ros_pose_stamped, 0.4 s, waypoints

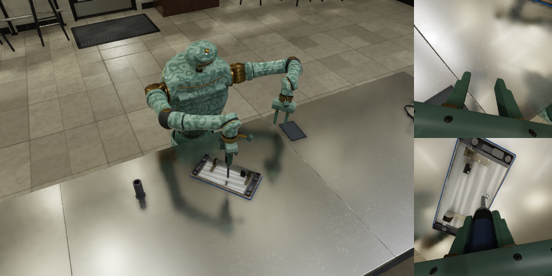R 644 -68 181, 0 0 -100, 97 -26 0, 30. L 509 298 153, 20 -24 -95, -76 -65 0, 40. Base. Camera 1473 -523 1192, -67 28 -68, 41 91 -2
right_pose: {position: {x: 0.6441, y: -0.0683, z: 0.1812}, orientation: {x: 0.793, y: 0.610, z: 0.000, w: 0.000}}
right_gripper: {position: 0.0297}
left_pose: {position: {x: 0.5092, y: 0.2976, z: 0.1533}, orientation: {x: 0.898, y: -0.411, z: 0.141, w: 0.067}}
left_gripper: {position: 0.0399}
base: {forward: 0.0000, left: 0.0000, turn_left: 0.000}

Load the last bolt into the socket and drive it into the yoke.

right_pose: {position: {x: 0.6438, y: -0.0681, z: 0.1736}, orientation: {x: 0.793, y: 0.610, z: 0.001, w: 0.000}}
right_gripper: {position: 0.0000}
left_pose: {position: {x: 0.5090, y: 0.2976, z: 0.1534}, orientation: {x: 0.898, y: -0.411, z: 0.141, w: 0.066}}
